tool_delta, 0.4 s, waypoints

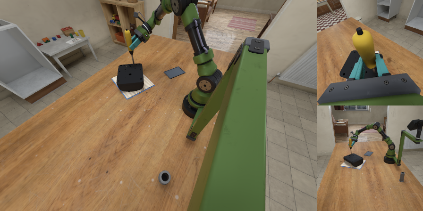R -173 317 690, -74 53 -41, -48 0 88, 33. Camera 537, 0 81 59, 100 0 0

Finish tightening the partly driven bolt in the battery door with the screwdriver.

R497500503500500500467
